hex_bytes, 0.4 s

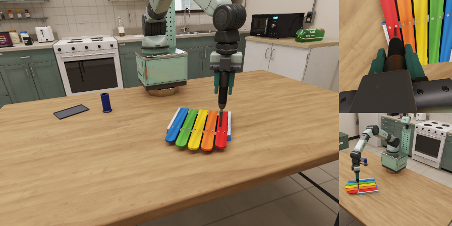R 174 238 667, 0 100 0, -96 0 28, 34. Camera 431, -2 43 90, 100 4 0

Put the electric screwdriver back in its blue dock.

6F7BF177680B80F8E5BE0
